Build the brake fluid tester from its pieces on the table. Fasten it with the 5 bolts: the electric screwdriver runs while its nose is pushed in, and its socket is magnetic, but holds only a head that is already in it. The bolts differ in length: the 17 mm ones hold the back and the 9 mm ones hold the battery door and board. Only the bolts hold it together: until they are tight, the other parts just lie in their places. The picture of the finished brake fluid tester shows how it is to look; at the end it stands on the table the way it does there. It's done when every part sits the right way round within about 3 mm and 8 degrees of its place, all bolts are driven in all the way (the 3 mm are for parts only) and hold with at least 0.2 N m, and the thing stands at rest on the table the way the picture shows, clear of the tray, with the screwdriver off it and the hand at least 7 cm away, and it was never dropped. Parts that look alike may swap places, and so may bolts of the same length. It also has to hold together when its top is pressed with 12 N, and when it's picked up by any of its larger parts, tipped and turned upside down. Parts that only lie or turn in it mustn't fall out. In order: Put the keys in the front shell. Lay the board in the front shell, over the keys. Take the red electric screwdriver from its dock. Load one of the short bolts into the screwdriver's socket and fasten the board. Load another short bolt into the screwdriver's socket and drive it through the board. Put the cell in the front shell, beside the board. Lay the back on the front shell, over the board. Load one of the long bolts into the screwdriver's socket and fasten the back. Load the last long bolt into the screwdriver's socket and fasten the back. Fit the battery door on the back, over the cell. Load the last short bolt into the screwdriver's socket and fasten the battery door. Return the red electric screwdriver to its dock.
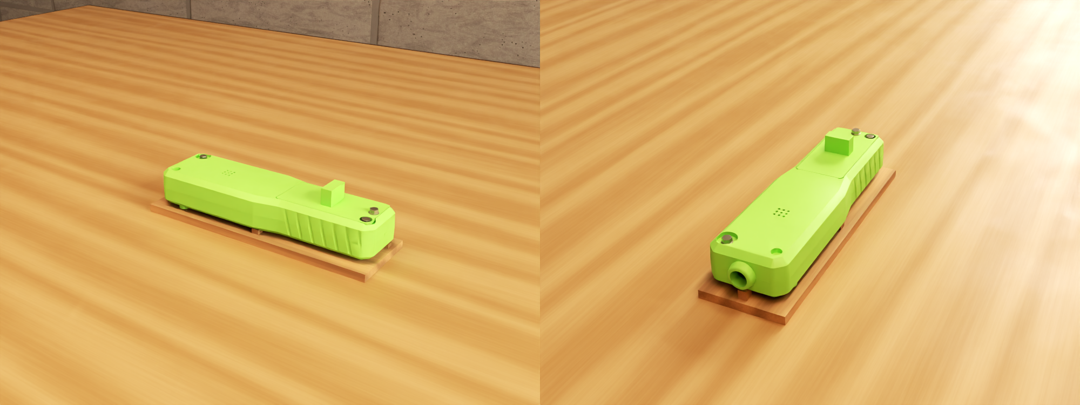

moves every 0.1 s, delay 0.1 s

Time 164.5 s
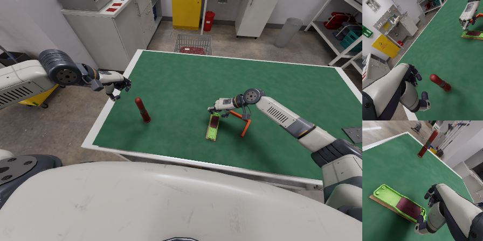C560 R552649344496600502405495531030t515516607i516578607m507543574r490540566l479539558e619592269 L436603342501600500445500417020t517478607i517429608m506457574r490460566l479461560e362550265 E509560

hold
R500500500
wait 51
Lt513493503i501498500m500499504r500500501
Lt536476501i503495499m499494514r500499509l500500504
Lt547457490i504493498m498478529r498491522l497496513
Lt535445476i503493498m499470529r497473533l492485524
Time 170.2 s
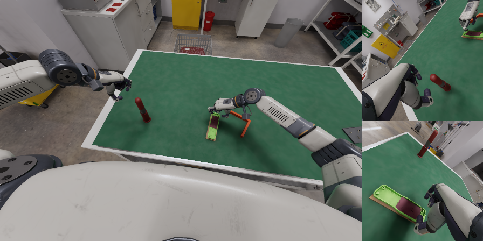C560 R552649344496600501405495531030t516516607i516578607m507543574r490540566l479539560e619592269 L436603342501600500445500417009t544463610i519425607m505453585r489460572l478461562e362550265 E509560

Lt513451472i503496498m500473518r499465528l491475525
Lt500469479m500485507r499476514l491478516
Lt495486490i502499500m500488503r498487505
Lt495494497r499494502l498494501
Lt497498500l499497501
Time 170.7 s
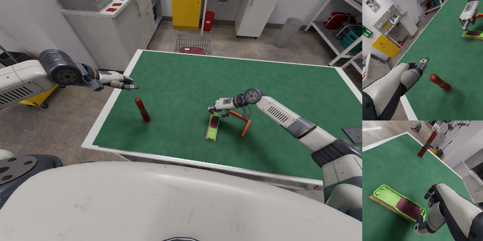C560 R552649344496600502405495531030t516516607i516578607m507543574r490540566l478539560e619592269 L436603342501600500445500417000t568406579i523420605m505421610r487425605l469435591e362550265 E509560

Lt498499501
hold
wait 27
L501500500
R505501498500502501500 L505501503499501498500
R512501495499505502500 L510501506498501496500
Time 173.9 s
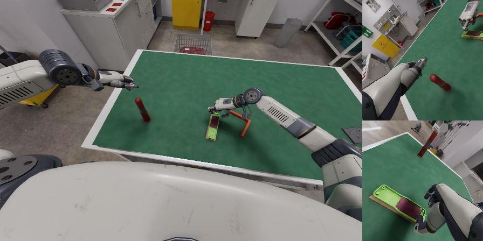C560 R552649344495600502405495531030t516516607i516578607m507543574r490540566l479539560e619592269 L436603342501600500445500417000t564404580i523419605m505416611r487422606l468432592e362550265 E509560

R524501491498510503500 L519500512496501491500
R534501487498514504500e521490472 L526499515494502487500
R543501484497517504500 L529500516493502484500
R546498483497518504500 L527500514492501483500
R545494482498517504500 L522501512492499483500
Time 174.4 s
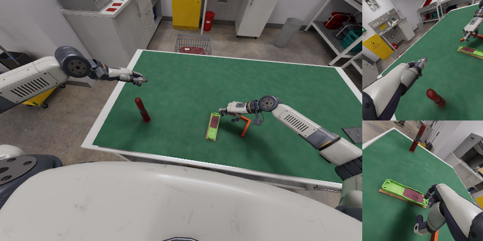C560 R570649337489599499416491554030t516516607i516578607m507543574r490540566l479539560e629586254 L450603348524596488443504418000t564404580i523419605m505416611r487422606l468432592e366559276 E509560

R545492480498517503500 L518501510492498483500
R543490480499517502500 L514501509493498483500
R543489481499517501500 L510501508493498483500
R543486481499516500500 L506501508492497483500
R542482481499516500500 L502502507492496483500
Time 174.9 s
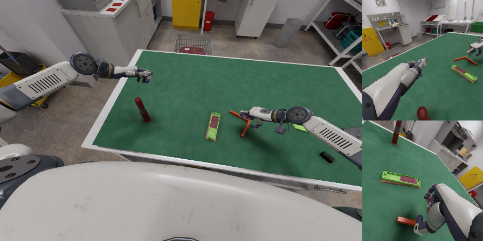C560 R593643327486599501437490577030t516516607i516578607m507543574r490540566l479539560e638573235 L458602353552582477448510415000t564404580i523419605m505416611r487422606l468432592e368565279 E509560

R540478480500515500500 L498503507493495483500
R539474480500515499500 L495506506493495483500
R535471482500514498500 L492507505493495483500
R532467484500514497500 L490509504492494483500e499507493
R526462487501513496500 L486510504492493483500
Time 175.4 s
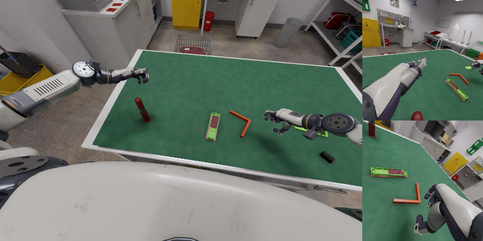C560 R612629318489599505459491591030t516516607i516578607m507543574r490540566l479539560e641550221 L456604356576559474460512409000t564404580i523419605m505416611r487422606l468432592e368570276 E509560

R519458490501512496500 L483511503493492484500
R507456494500510495500e495469483 L481513501493492484500e500517485
R494456499499508495500 L479514500493492484500e501522482
R478462503498505496500 L476516498493491484500e502525478
R464471505497502497500 L474518496494490485500e504528475
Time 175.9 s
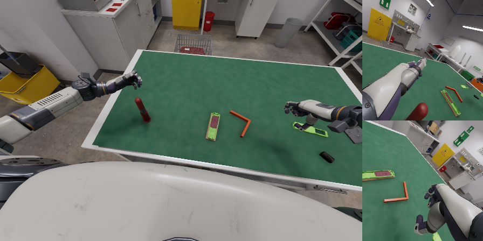C560 R616609316498600507474493596030t516516607i516578607m507543574r490540566l479539560e639536214 L448609357592534480475510404000t564404580i523419605m505416611r487422606l468432592e368576271 E509560

R457483506496500498500 L473520494494490485500e507531472
R457494505496498499500 L472522492494490486500e510534470
R465500503497498500500 L471523489494490486500e514535467
R476502501498499500500 L471524487494490487500e517534467
R487501500 L476520488496491490500e516528473
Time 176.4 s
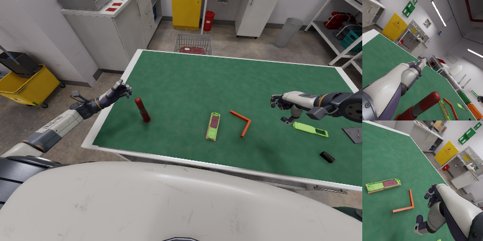C560 R595604317500600501473499596030t516516607i516578607m507543574r490540566l479539560e641548221 L432620352600506497497503400000t564404580i523419605m505416611r487422606l468432592e374595252 E509560

L484513492498494494500e513520481
L492505496499497497500
L498502499
hold
hold
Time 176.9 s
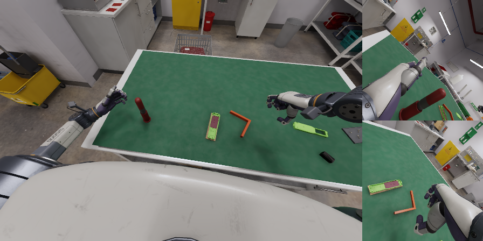C560 R594604317500600500473500596030t516516607i516578607m507543574r490540566l479539560e641549222 L427623350600500503503501400000t564404580i523419605m505416611r487422606l468432592e378601247 E509560

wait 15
L502500500
L507499500e504505498
L515498501e508511497
L523498502e513516497
L529499502e517519497
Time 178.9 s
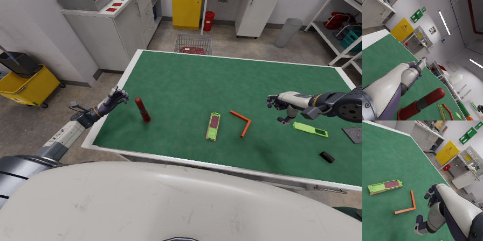C560 R594604317500600500473500596030t516516607i516578607m507543574r490540566l479539560e641549222 L432623351600500503503501400000t564404580i523419605m505416611r487422606l468432592e381604246 E509560

L530499500e517518496
L530499499e516516496
L528499498e515515496
L527500498
L526500498
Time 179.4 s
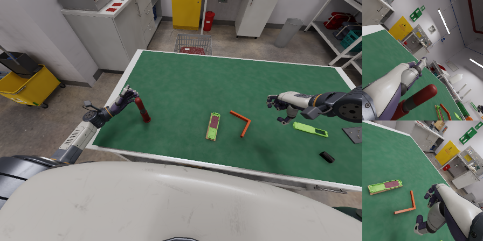C560 R594604317500600500473500596030t516516607i516578607m507543574r490540566l479539560e641549222 L445622351600500503503501400000t564404580i523419605m505416611r487422606l468432592e388611245 E509560

L524500497
L521500494
L516500491
L511500488
L507501486
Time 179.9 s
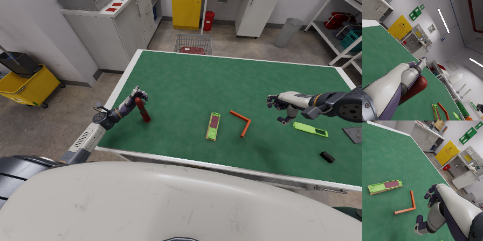C560 R594603317500600500473500596030t516516607i516578607m507543574r490540566l479539560e641549222 L458622348600500503503501400000t564404580i523419605m505416611r487422606l468432592e391614242 E509560

L503501487
L500502489
L498502491
L498503493
L498502494l500501499
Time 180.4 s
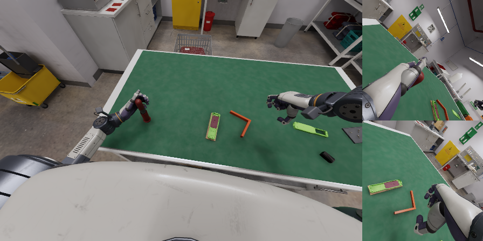C560 R594604317500600500473500596030t516516607i516578607m507543574r490540566l479539560e641549222 L458623342600500503503501400000t564404580i523419605m505416611r487422606l468430592e391614237 E509560

L498502495499500500500l500503498
hold
Ll500504498
Ll499505498
Li499513493m500514493r501513492l499504499
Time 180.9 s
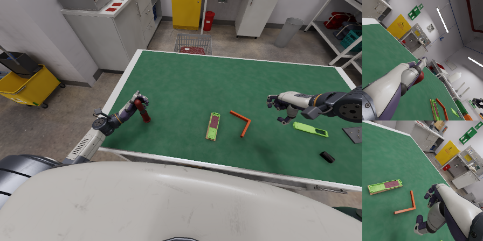C560 R594604317500600500473500596030t516516607i516578607m507543574r490540566l479539560e641549222 L458623341600500502502502400000t565404580i523419605m505416611r487422606l469429592e391614237 E509560

Lm500514492r501514492l499503499
Li499512492m500513491r501513492
Li500510491m500511490r500511490
Li500509491m500510490r500509490
Li500501500m500509489r500500499
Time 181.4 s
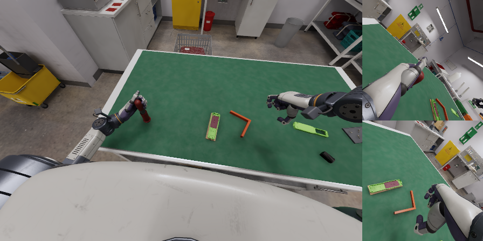C560 R594604317500600500473500596030t516516607i516578607m507543574r490540566l479539560e641549222 L458623341600500502502502400000t565404580i522438593m505438595r487442592l469429591e391614237 E509560

Li500498502m500507489r500497502
R499499499 Li500501499m500501499r501501498l500505496
Lm500502498r500502498l500506496
Lr500502497
Li500503497m500502497r500503497l500505497
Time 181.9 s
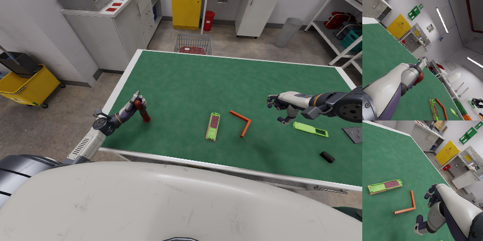C560 R594604317500600500473500596030t516516607i516578607m507543574r490540566l479539560e641549221 L458622341600499502502502400000t566405579i522439593m505441593r488441592l469431590e391614237 E509560

Li500503496m500503496r500503497l500505496
Li500503496r500503496l500505497
Li500503496
Lr500502497
Lm501502497
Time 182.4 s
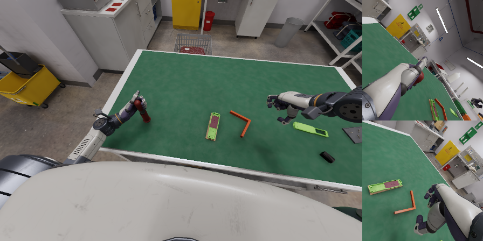C560 R594604317500600500473500596030t516516607i516578607m507543574r490540566l479539560e641549221 L458622341600498501501502400000t566405579i522441591m504443591r488444590l469433589e392615237 E509560

hold
Lr501502497
L496501499i500502497m499502497
L496498499
L496494499i500502497
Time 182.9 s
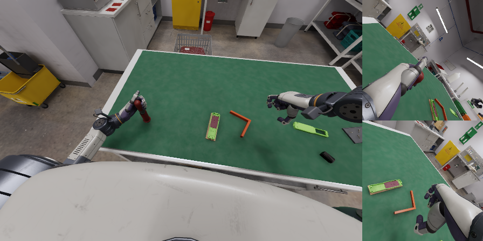C560 R594604317500600500473500596030t516516607i516578607m507543574r490540566l479539560e641549221 L458622341600498501501501400000t566405579i523442591m506444591r489445590l469434589e392614237 E509560

L496489499i500502497m499502497r499502497
L497484499
L497480500i499502496m500502496
L499475501r500502498
L499471501i500502496m500502496
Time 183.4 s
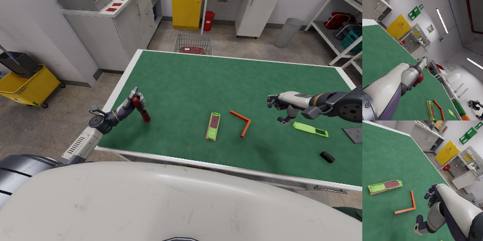C560 R594603317500600500473500596030t516516607i516578607m507543574r490540566l479539560e641549222 L458615341600498502502501400000t566405579i522443591m505445590r488446589l468435588e389612237 E509560

L499467500
L499466500r501502497l501502499
L498466500m500502496
L498470501i500502497e479475508
L499479501r500502498l500502499
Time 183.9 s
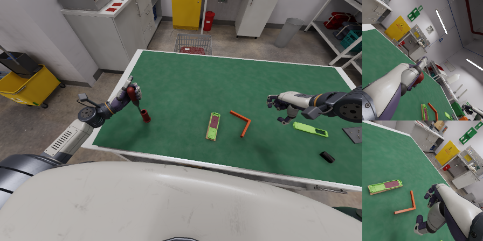C560 R594603317500600500473500596030t516516607i516578607m507543574r490540566l479539560e641549222 L458599341600499503503500400000t566405579i522444590m505447589r488449588l469437587e380603239 E509560

L500487500i500502496m500502496r500502498
Lr500502497
L501497499i499502496
L500499500m500502496r500502497l501501499
L500499500500500501500
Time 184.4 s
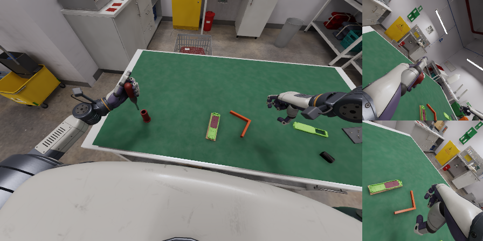C560 R594603317500600500473500596030t516516607i516578607m507543574r490540566l479539560e641549222 L458595341600500503503500400000t567405579i523446590m505449588r488451586l469439586e376598241 E509560

Li499502496
Lm500502496r500502497l500501499
hold
Li500502496l500501499
Lm500501496r500501497l500501499
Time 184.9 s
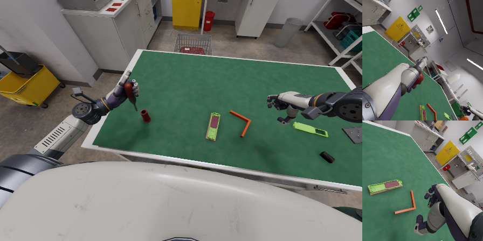C560 R594603317500600500473500596030t516516607i516578607m507543574r490540566l479539560e641549222 L458595341600500503503500400000t567405579i522448589m505451587r488454584l470440585e376598241 E509560

Li500502496r500501497
Lm500501496r500501497l500501499
Li500502496m500501496r500501497l500501499
Lm500501496r500501497l500501499
Lm500501496r500501497l500501499
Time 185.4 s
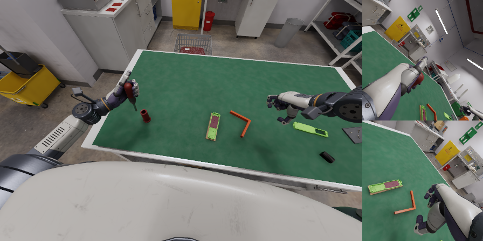C560 R594603317500600500473500596030t516516607i516578607m507543574r490540566l479539560e641549222 L458595341600500503503500400000t567405579i522449589m505452586r488455583l470441583e376598241 E509560

Li500502496m500501496r500501497l500501499
Lm500501496r500501497l500501499
Li500502495m500501496r500501497l500501499
Lm500501496r500501497
Lm500501496r500501497l500501499
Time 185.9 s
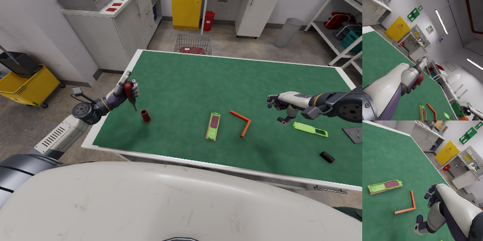C560 R594603317500600500473500596030t516516607i516578607m507543574r490540566l479539560e641549222 L458595341600500503503500400000t567405579i522450588m505453585r488457582l470442582e376598241 E509560

Lr500501497
Lm500501496r500501497
Li500502495l500501499
Lr500501497
Lm500501496
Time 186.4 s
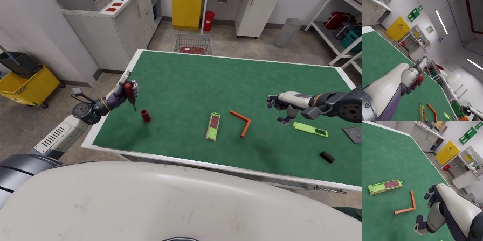C560 R594603317500600500473500596030t516516607i516578607m507543574r490540566l479539560e641549222 L458595341600500503503500400000t567405579i522451588m505454585r488458581l469443581e376598241 E509560

Lr500501497
Ll501501499
Lm500501495r500501497
hold
Ll500501499
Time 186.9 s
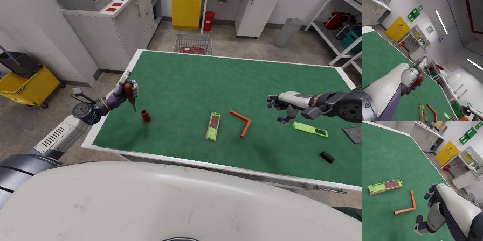C560 R594603317500600500473500596030t516516607i516578607m507543574r490540566l479539560e641549222 L458595341600500503503500400000t567405579i522452588m505455584r488459580l470444581e376598241 E509560

Li500501495r500501497
hold
Ll500501499
Li500501495m500501495r500501497
hold
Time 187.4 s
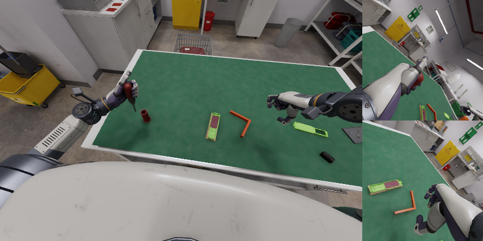C560 R594603317500600500473500596030t516516607i516578607m507543574r490540566l479539560e641549222 L458595341600500503503500400000t567405579i522452588m505456584r488460580l470445580e376598241 E509560

Ll500501499
Li500501495r500501497
hold
Ll500501499
Lr500501496
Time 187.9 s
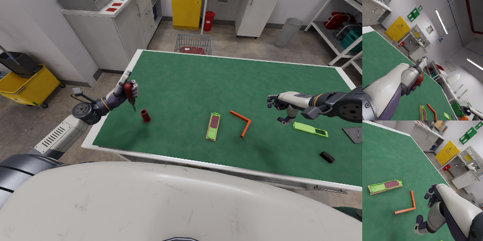C560 R594603317500600500473500596030t516516607i516578607m507543574r490540566l479539560e641549222 L458595341600500503503500400000t567405579i521453587m505457584r489461579l470446580e376598241 E509560

hold
Lm500501495
Ll500501499
Li500501494
hold
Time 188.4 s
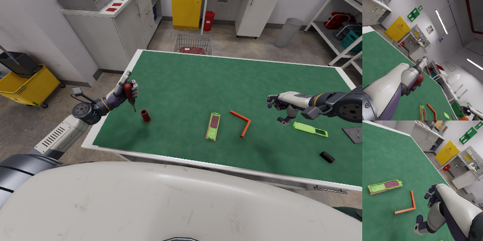C560 R594603317500600500473500596030t516516607i516578607m507543574r490540566l479539560e641549222 L458595341600500503503500400000t567405579i521453587m505457583r489461578l470447580e376598241 E509560

hold
Lm500500495
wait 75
L500497500
L500493500
L500487500
L499482500
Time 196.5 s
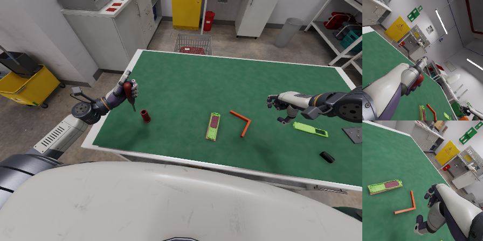C560 R594603317500600500473500596030t516516607i516578607m507543574r490540566l479539560e641549222 L458594341600500503503500400000t567405579i521453587m505458583r489461578l470447580e375597241 E509560

L500482499
L500485499
L500490499
L500495500
hold
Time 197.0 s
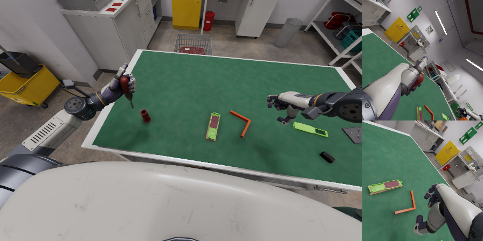C560 R594604317500600500473500596030t516516607i516578607m507543574r490540566l479539560e641549222 L458586341600500503503500400000t567405579i521453587m505458583r489461578l470447580e372592243 E509560

hold
hold
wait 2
B500497500
B500492500
B500486500
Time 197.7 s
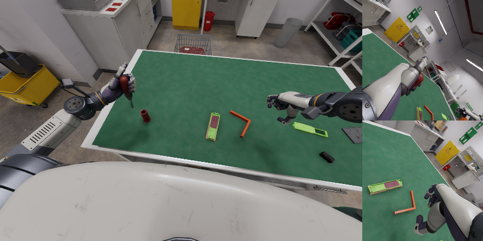C560 R594603317501600500473500596030t516516607i516578607m507543574r490540566l479539560e642549221 L458586341600500503503500400000t567405579i521453587m505458583r489461578l470447580e373592243 E509560

B500479500
B500472500
B500466500
B500461500
B500456500
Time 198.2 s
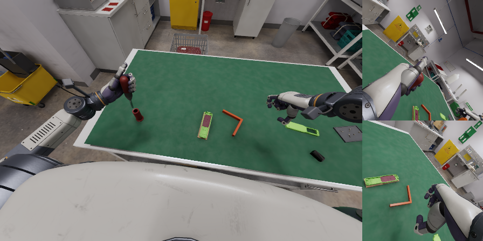C560 R594603317501600500473500596030t516516607i516578607m507543574r490540566l479539560e642549222 L458586341600500503503500400000t567405579i521453587m505458583r489461578l470447580e372592243 E509560

B500451500
B500446500
B500441500
B500437500
B500433500
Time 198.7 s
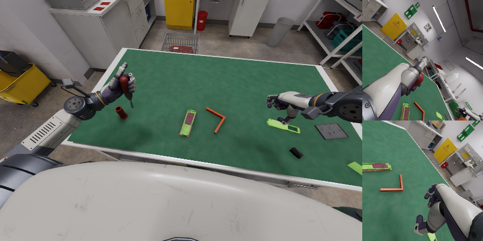C560 R594603317501600500473500596030t516516607i516578607m507543574r490540566l479539560e642549222 L458586341600500503503500400000t567405579i521453587m505458583r489461578l470447580e372592243 E509560

B500431500
B500429500
B500428500
B500426500
B500424500
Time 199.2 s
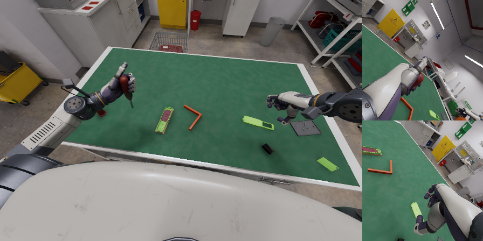C560 R594603317500600500473500596030t516516607i516578607m507543574r490540566l479539560e642549222 L458586341600500503503500400000t567405579i521453587m505458583r489461578l470447580e372592243 E509560

B500423500
B500425500
B500426500
B500426500
B500428500
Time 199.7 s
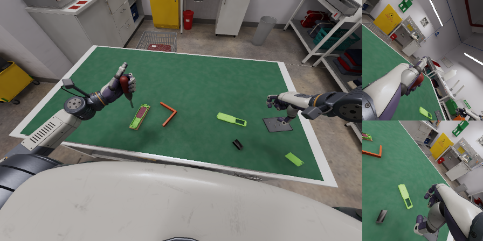C560 R594604317500600500473500596030t516516607i516578607m507543574r490540566l479539560e641549222 L458586341600500503503500400000t567405579i521453587m505458583r489461578l470447580e372592243 E509560

B500430500
B500433500
B500436500
B500441500
B500444500
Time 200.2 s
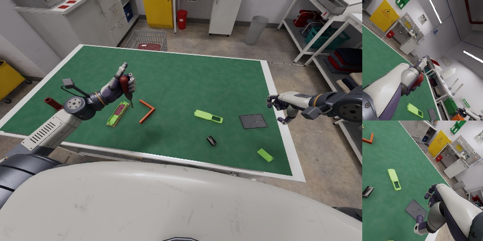C560 R594604317500600500473500596030t516516607i516578607m507543574r490540566l479539560e638549222 L458586341600500503503500400000t567405579i521453587m505458583r489461578l470447580e368592243 E509560

B500449500
B499454500
B499460500
B500465500
R498499500499500500500 B501471500
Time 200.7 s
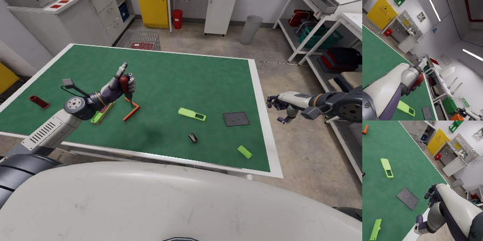C560 R594604317500600501473500596030t516516607i516578607m507543574r490540566l479539560e641549222 L458586341600500503503500400000t567405579i521453587m505458583r489461578l470447580e372592243 E509560

B500477500
B500483500
B500489500
hold
hold
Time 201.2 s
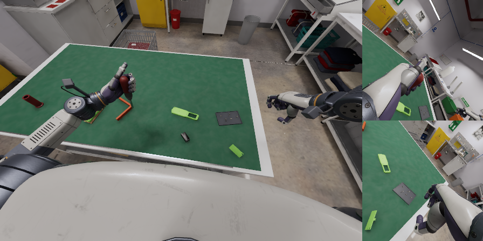C560 R594604317500600500473500596030t516516607i516578607m507543574r490540566l479539560e641550222 L458586341600500503503500400000t567405579i521453587m505458583r489461578l470447580e371592243 E509560

hold
hold
hold
hold
hold
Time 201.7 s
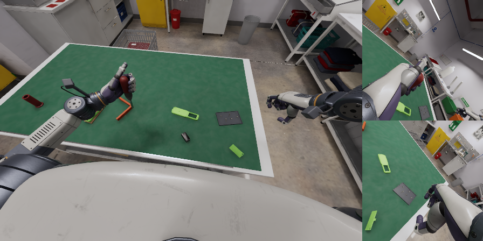C560 R594603317500600500473500596030t516516607i516578607m507543574r490540566l479539560e641550222 L458586341600500503503500400000t567405579i521453587m505458583r489461578l470447580e372592243 E509560

hold
hold
hold
hold
hold
hold
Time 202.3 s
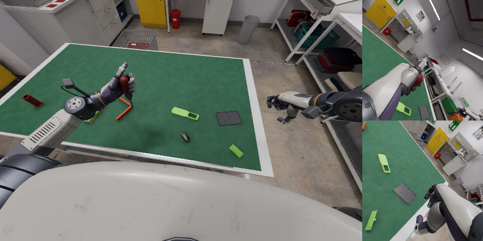C560 R594603317500600500473500596030t516516607i516578607m507543574r490540566l479539560e641550222 L458586341600500503503500400000t567405579i521453587m505458583r489461578l470447580e372592243 E509560

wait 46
Rt500501499i500498500
R499498503502500501500t501511499i501488500
R497495508504499502500
R493488517508498504500t501511499i501488500
R490480526512497506500t501506500i501495500
R489474531515497508500i500496500
